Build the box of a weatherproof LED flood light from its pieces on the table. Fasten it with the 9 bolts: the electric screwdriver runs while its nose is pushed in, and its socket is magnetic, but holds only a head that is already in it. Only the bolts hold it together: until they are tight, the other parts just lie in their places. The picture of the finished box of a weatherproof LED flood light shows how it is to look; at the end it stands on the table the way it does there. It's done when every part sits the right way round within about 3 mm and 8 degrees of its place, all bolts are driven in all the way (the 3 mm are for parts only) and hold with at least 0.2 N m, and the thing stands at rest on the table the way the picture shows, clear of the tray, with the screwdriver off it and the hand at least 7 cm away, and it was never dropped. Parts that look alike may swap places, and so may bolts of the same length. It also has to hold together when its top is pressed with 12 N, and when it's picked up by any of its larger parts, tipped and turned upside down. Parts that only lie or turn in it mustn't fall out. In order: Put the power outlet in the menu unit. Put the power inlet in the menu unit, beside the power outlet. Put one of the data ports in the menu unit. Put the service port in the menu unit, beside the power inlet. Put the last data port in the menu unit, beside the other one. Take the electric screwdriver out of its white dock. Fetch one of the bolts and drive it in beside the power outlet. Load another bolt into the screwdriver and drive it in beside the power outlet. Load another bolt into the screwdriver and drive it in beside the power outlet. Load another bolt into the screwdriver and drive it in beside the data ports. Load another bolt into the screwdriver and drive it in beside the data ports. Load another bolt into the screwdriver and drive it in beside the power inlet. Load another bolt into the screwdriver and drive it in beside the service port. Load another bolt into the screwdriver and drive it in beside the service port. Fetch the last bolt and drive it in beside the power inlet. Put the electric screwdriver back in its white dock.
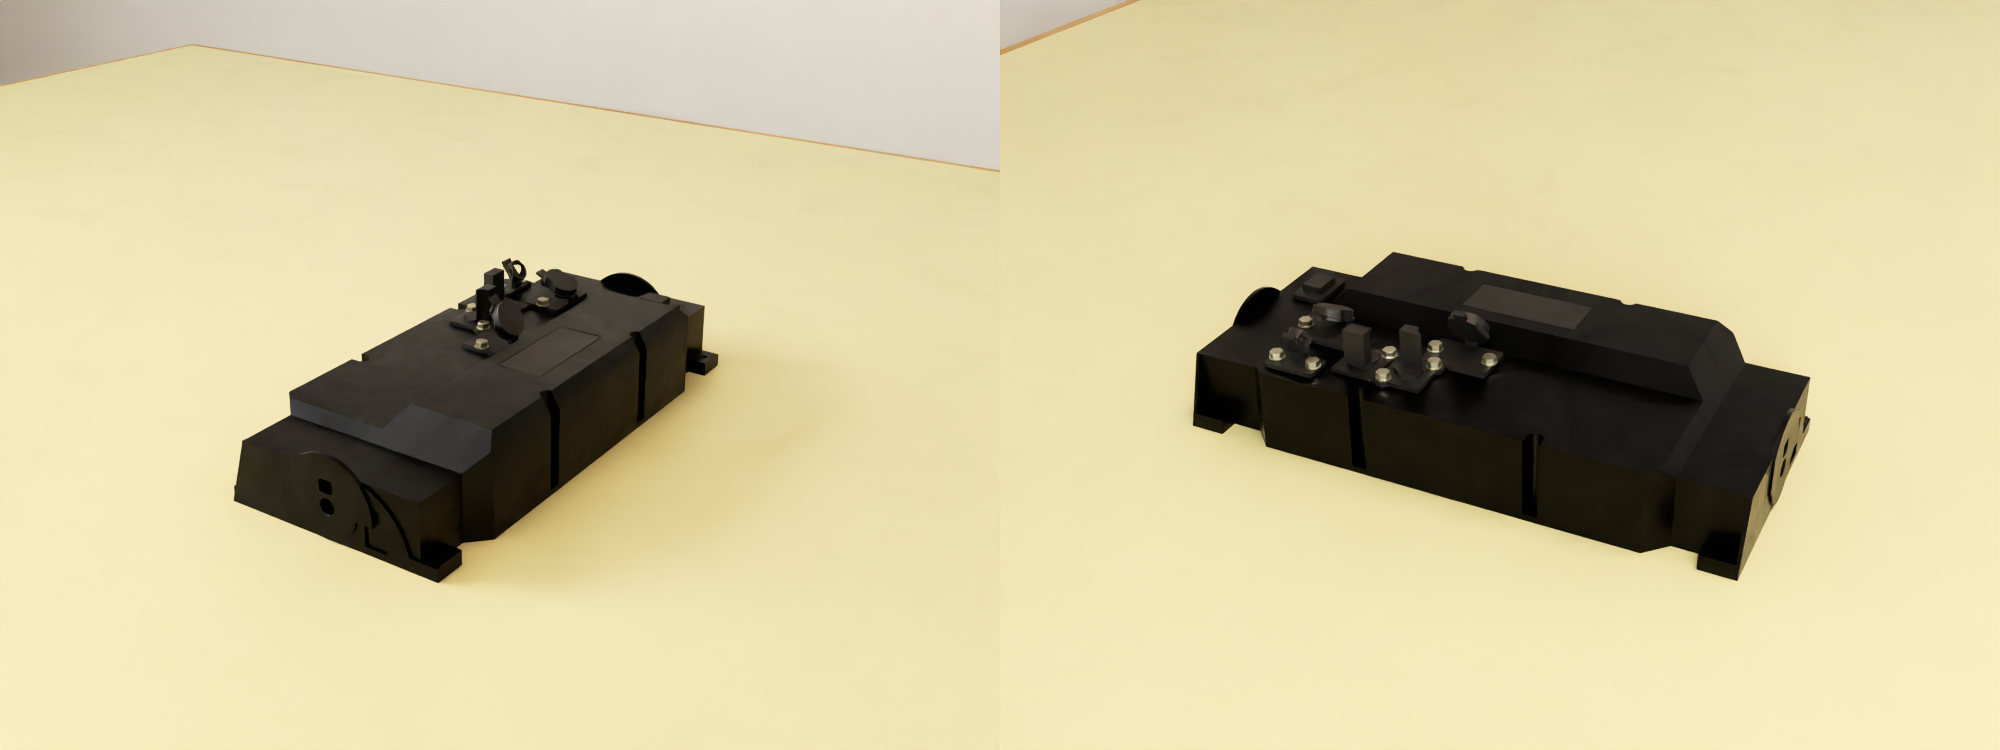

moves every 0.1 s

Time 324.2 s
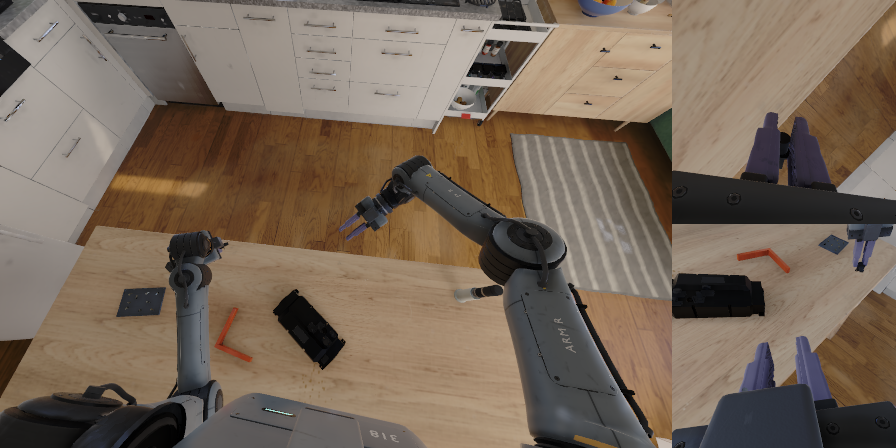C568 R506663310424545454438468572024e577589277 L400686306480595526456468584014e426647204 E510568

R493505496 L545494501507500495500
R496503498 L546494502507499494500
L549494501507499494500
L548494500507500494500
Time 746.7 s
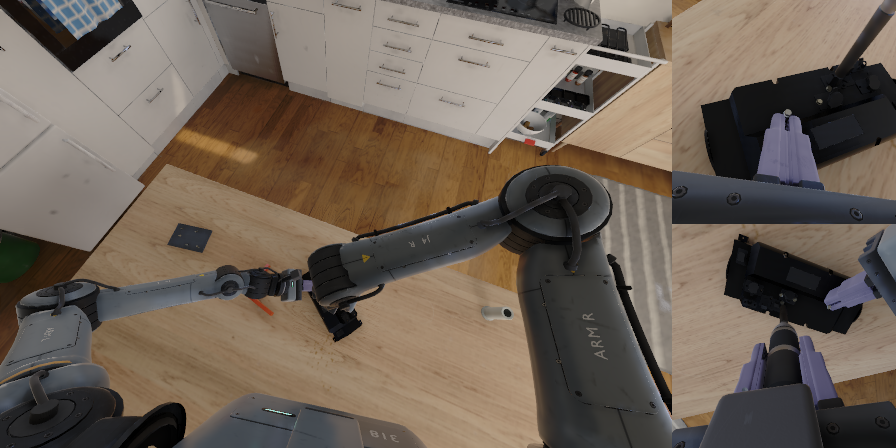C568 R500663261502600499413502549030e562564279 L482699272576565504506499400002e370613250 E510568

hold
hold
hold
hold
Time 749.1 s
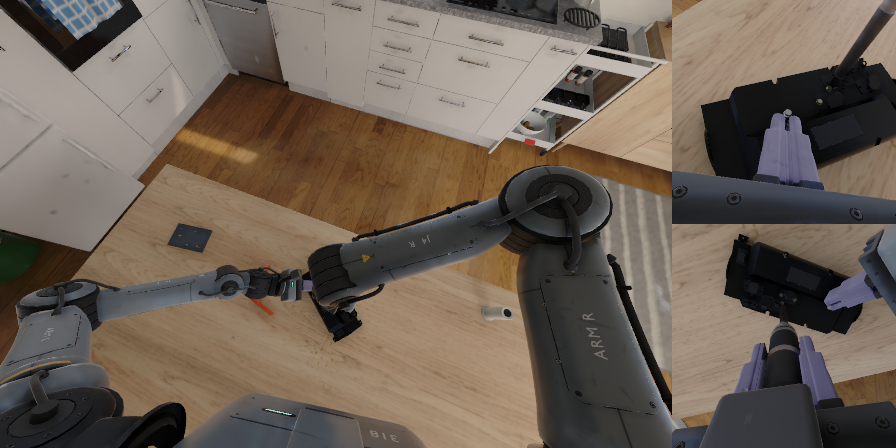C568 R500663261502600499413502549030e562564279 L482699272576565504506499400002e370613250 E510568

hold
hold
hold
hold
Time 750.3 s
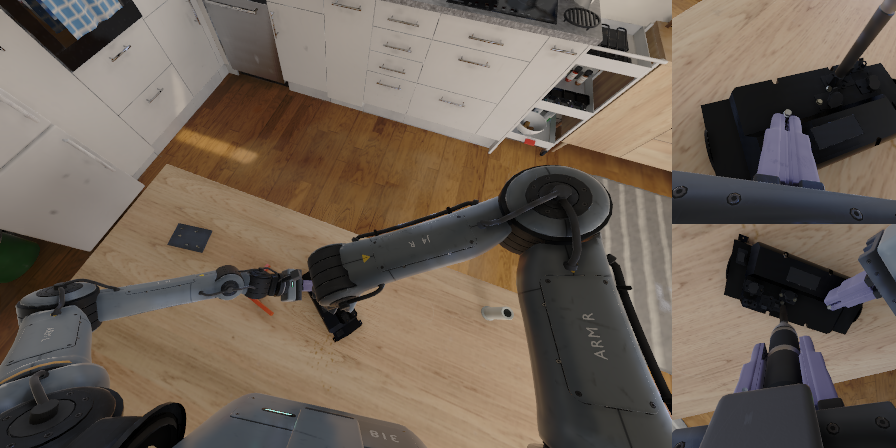C568 R500663261502600499413502549030e562564279 L482699272576565504506499400002e370613250 E510568

hold
hold
hold
hold
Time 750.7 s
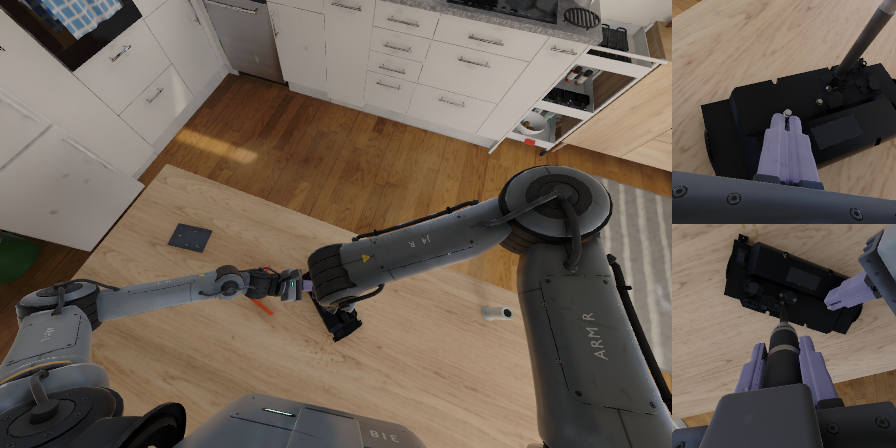C568 R500663261502600499413502549030e562564279 L482699272576565504506499400002e370613250 E510568

hold
hold
hold
hold
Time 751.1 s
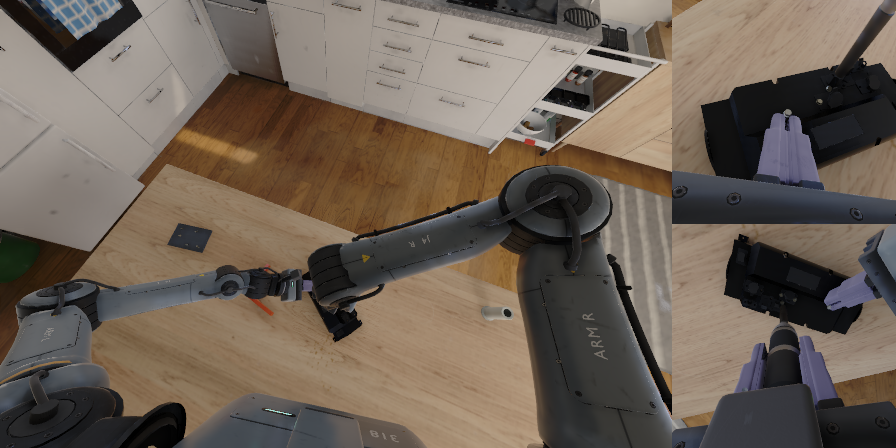C568 R500663261502600499413502549030e562564279 L482699272576565504506499400002e370613250 E510568

hold
hold
hold
hold
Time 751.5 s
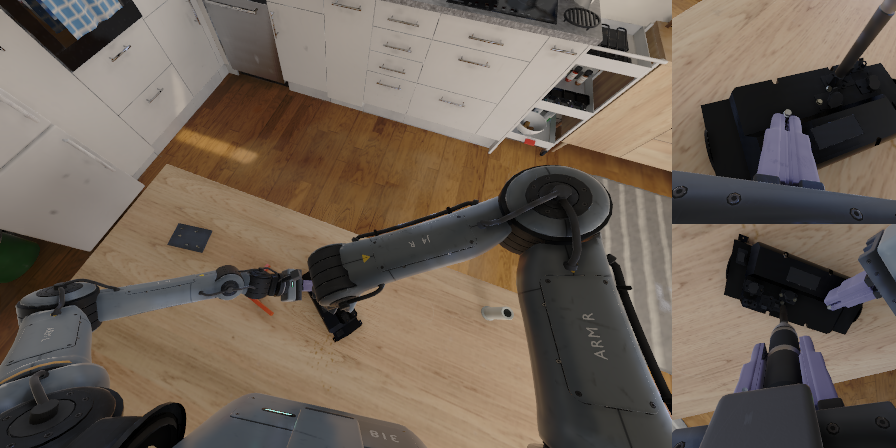C568 R500663261502600499413502549030e562564279 L482699272576565504506499400002e370613250 E510568

hold
hold
hold
hold
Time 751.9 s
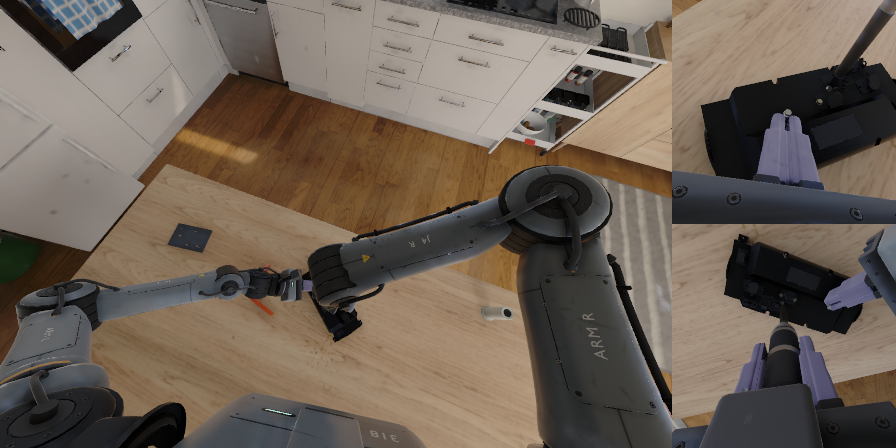C568 R500663261502600499413502549030e562564279 L482699272576565504506499400002e370613250 E510568

R501498500500501500500
R503495499500504500500e500491499 L499502499
R505490499500509500500e502482499 L500499499
R509482498500517501500e509478497 L500493499
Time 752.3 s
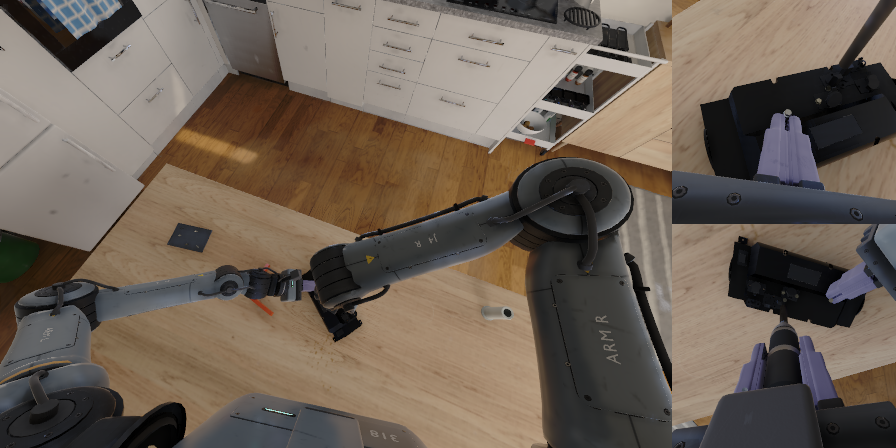C568 R501661261502600499417502555030e563560279 L482699271576565504506499400002e369613250 E510568

R511477498501522501500 L502486499e495496500
R512478498501522501500 L506482496500499499500
R510481497500519501500e516487495 L512479491500498498500
R508485499500515500500e509484496 L521481486501497496500
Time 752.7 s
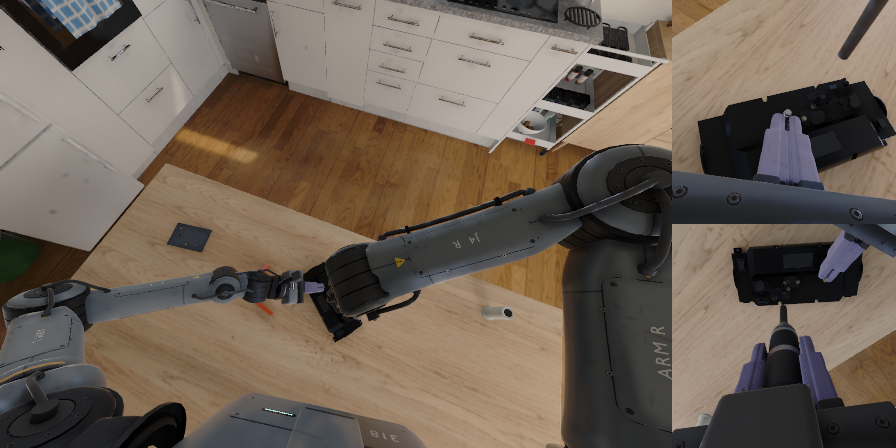C568 R505651260499600500438499579030e570553277 L485691269576564505507499400002e368611249 E510568

R505491500500510500500e504487497 L528489481501497495500
R502496499 L530501479501496495500
L529509482501496496500
L525512486500497497500
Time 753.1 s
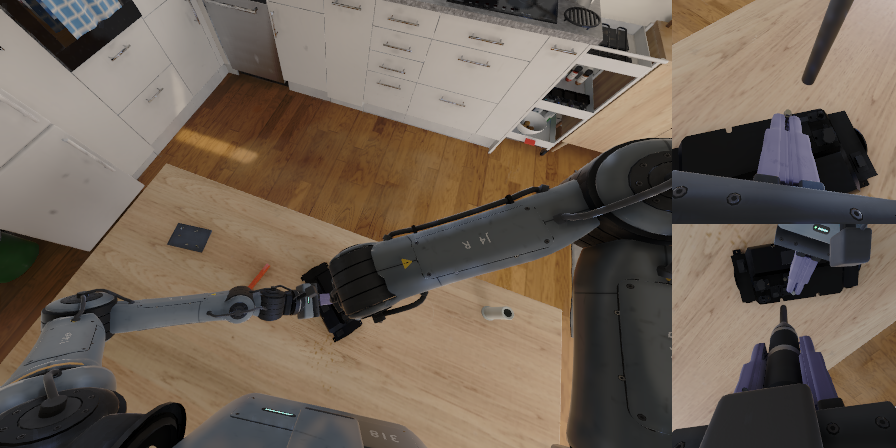C568 R507649259500600500445499584030e571550276 L499691260581558510513500401002e373619246 E510568

L519510491500498498500
L512506496
L507504499500500499500
L504502500
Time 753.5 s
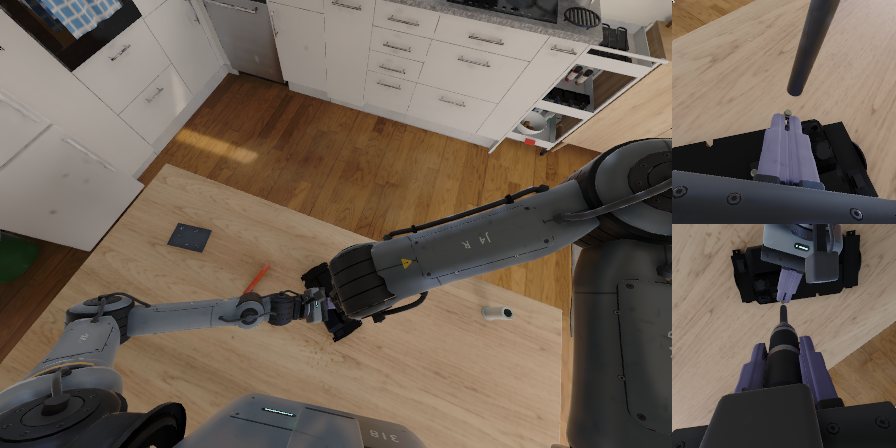C568 R507649259500600500445499584030e571550276 L504694259582557511514499401002e378625245 E510568

hold
hold
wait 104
L500499500
L500495500
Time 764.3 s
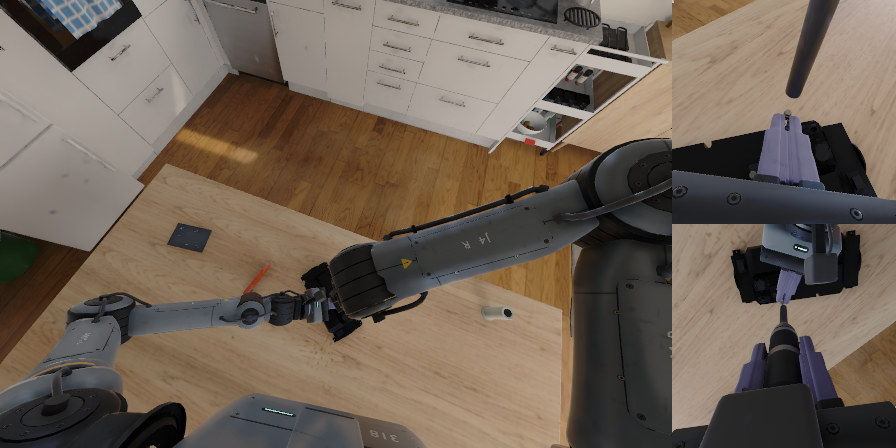C568 R507649259500600500445499584030e571550276 L504693259582557511514499401002e378625245 E510568

L499485501
R500499500 L499477501499500499500
L500481501
L500490501
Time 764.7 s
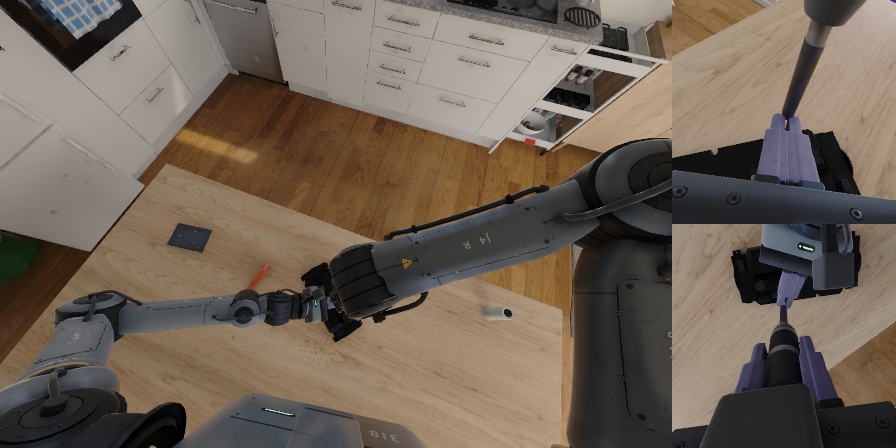C568 R507649259499600500445499584030e572550276 L504686259582556511514498401002e376622246 E510568

hold
hold
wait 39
L500500500500500500514
L500500500500500500509
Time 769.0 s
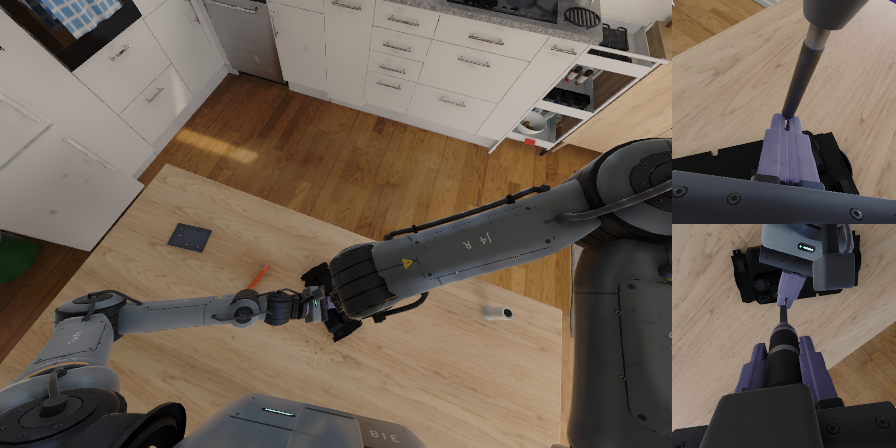C568 R507649259500600500445499584030e572550276 L504686259582556511514498401002e375622246 E510568

hold
hold
hold
hold
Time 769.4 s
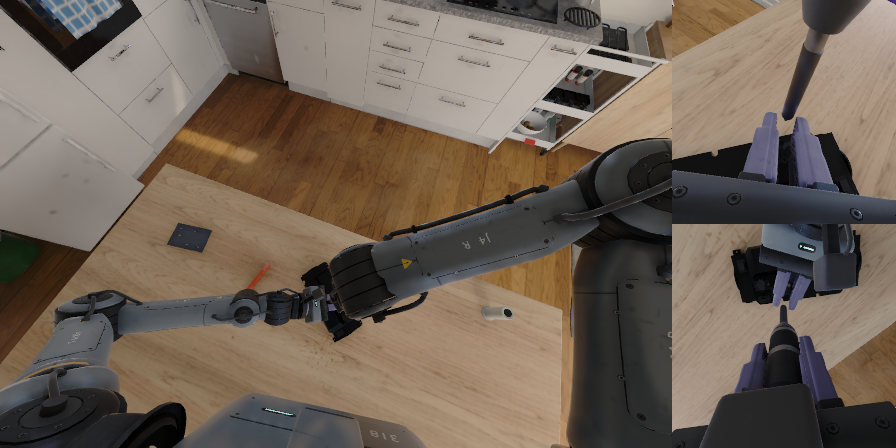C568 R507649259500600500445499584030e571550276 L504685259582556511514498401016e375622246 E510568

hold
hold
L499500500
L497500499
L491500499
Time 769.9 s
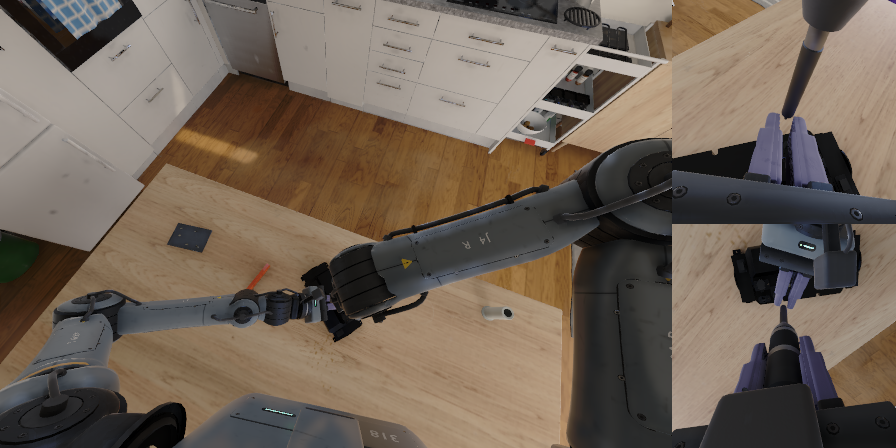C568 R507649259500600500445499584030e571550276 L504685259582556511514498401011e375622246 E510568

L483499499498498500500
R500500500 L476499501494495500500
R500503500 L471500503489492501500
R500506500 L469501507483488502500
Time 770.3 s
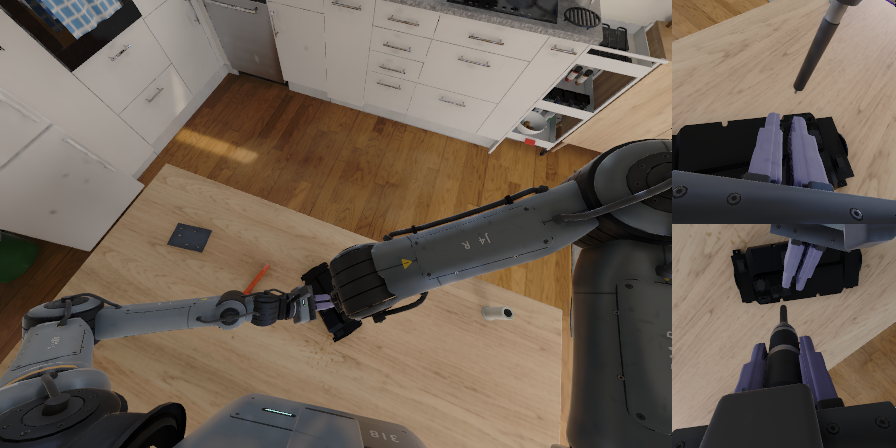C568 R507650259499600500445499584030e571551276 L494685259581558511521489403011e368615243 E510568

R499511501 L470502510478484502500
R499515501 L470504513476481502500
R499519500 L470505513476479503500
R499519499 L471504513476478503500
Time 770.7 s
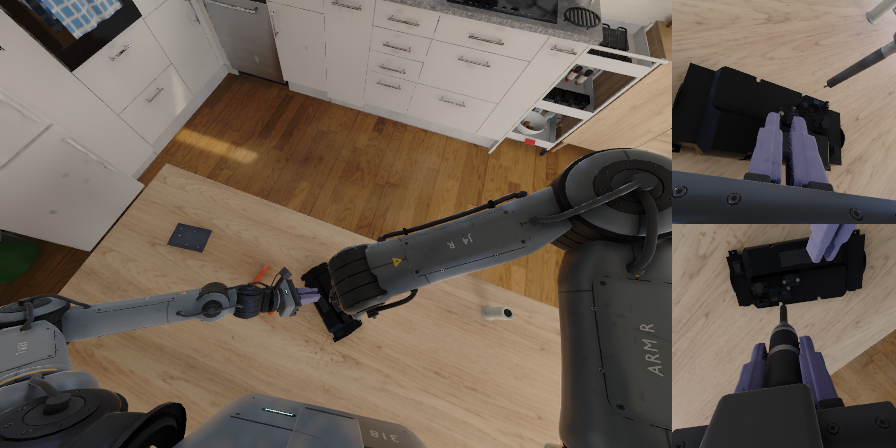C568 R506656260500600500445499584030e570556277 L480687264575565512547459422011e362607242 E510568

R500518499 L471503513476478503500
R501513500 L471503512476478503500
R500508500 L471504513477477503500
R500504500 L471505512478476503500
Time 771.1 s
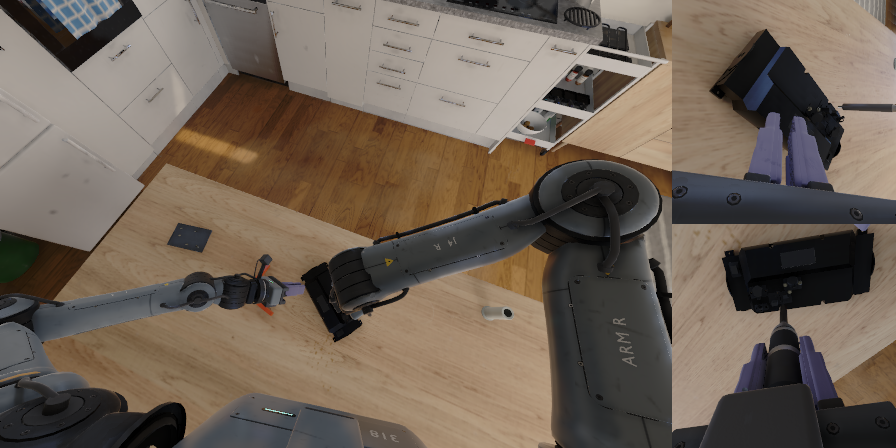C568 R506663259499600500445499584030e569560278 L468688270568572512570440461011e358600242 E510568

L471503512478475503500
L470503512479475503500
L470503513480475503500
L469504512480474502500
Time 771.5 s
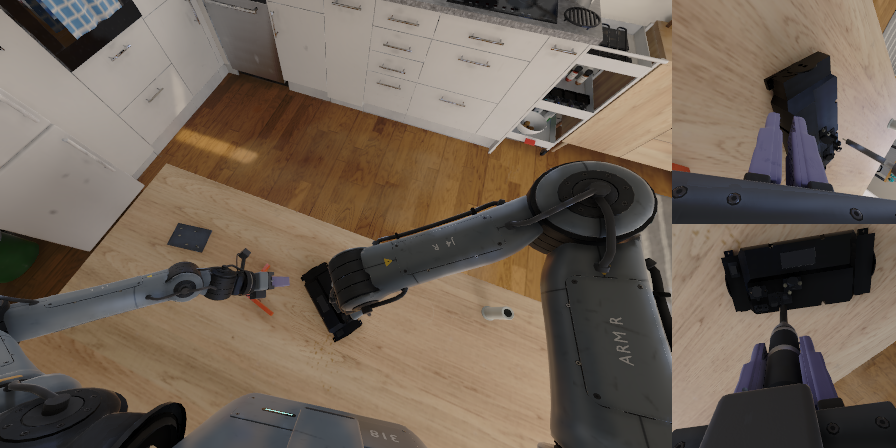C568 R506663259499600500445499584030e569561278 L454689275560579512578439510011e355593241 E510568

L470504512481473502500
L470505511482473503500
L470505513482473503500
L470504513482473503500
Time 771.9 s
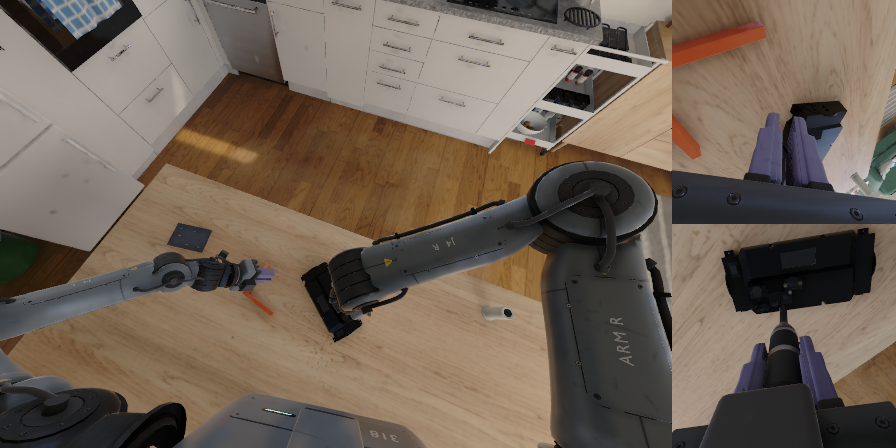C568 R506663259499600500445499584030e569561278 L441691280552585512566451556011e353588240 E510568

L470504514484472503500
L471504514485471503500
L471504513485471503500
L471503514486471503500
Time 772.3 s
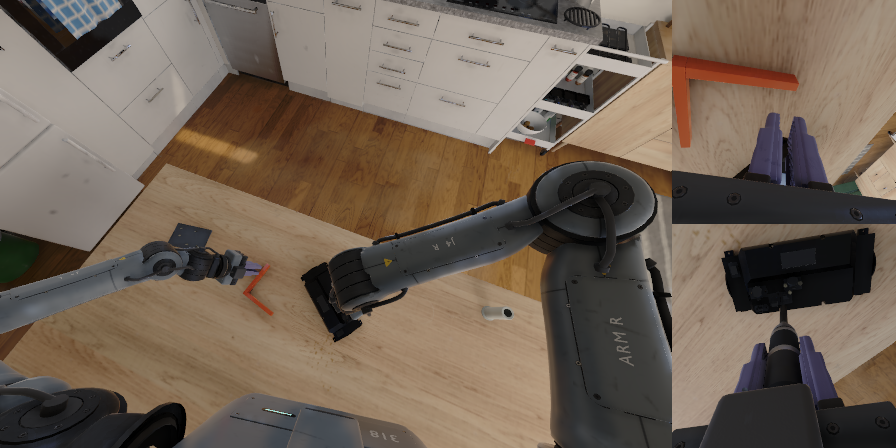C568 R506663259500600500445499584030e569561278 L428693286543590512536471589011e353585240 E510568

L471503513486470504500
L471503512487470504500
L470503511488470503500
L469502511489470503500
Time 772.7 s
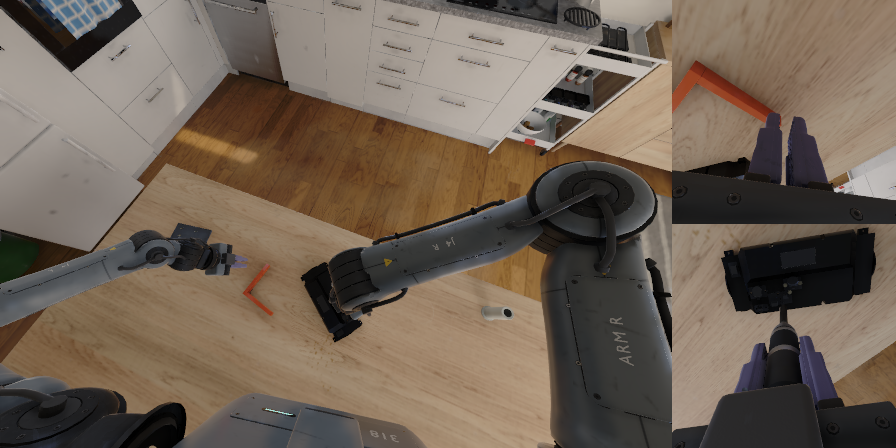C568 R506663259500600500445499584030e569561278 L415694292533594511493491599011e352584240 E510568

L469502512490469504500
L470503512491469504500
L470503512492469503500
L470503512492469503500
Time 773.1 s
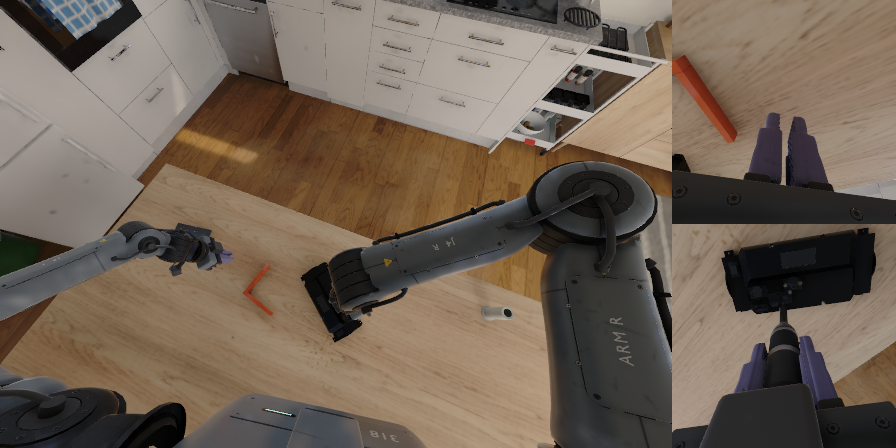C568 R506663259500600500445499584030e569561278 L402695297523597511448503585011e352583241 E510568

L469504512493468504500
L470504513494468504500
L470503513494468504500
L470502513495468504500
